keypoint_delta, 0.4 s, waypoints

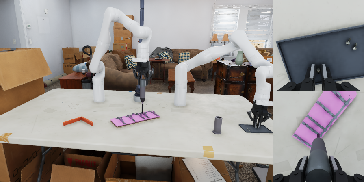R 41 304 1264, 0 100 0, -92 0 39, 37. L 715 514 1082, 0 100 -1, -97 0 24, 11. Camera 542, 0 28 96, 100 0 0

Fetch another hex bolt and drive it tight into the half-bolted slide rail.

R500499500466499515534499485 L503501512
